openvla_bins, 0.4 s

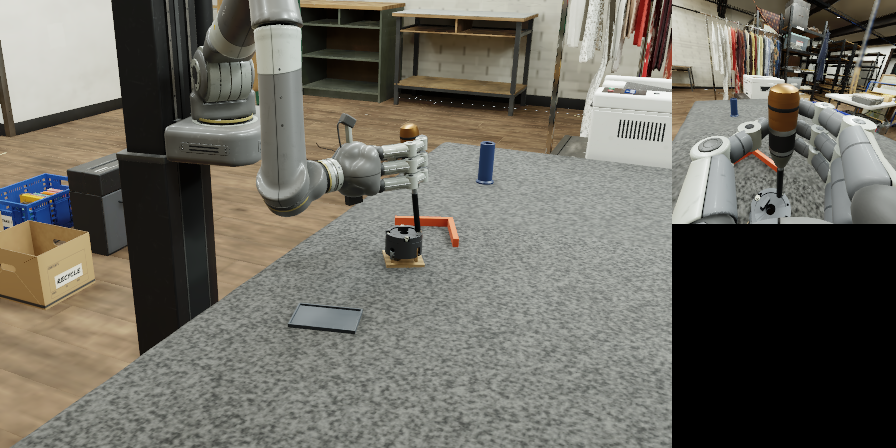R 141 -132 1337, 82 -25 51, 57 25 -78, 31, tips 0 -30 175, 30 23 178, 0 24 178, -30 25 177. Base. Camera 1339, 0 -93 -36

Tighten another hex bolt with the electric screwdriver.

135 129 129 128 128 128 26 128 128 128 128 128 128 128 128 128 128 128 128 128 128 128
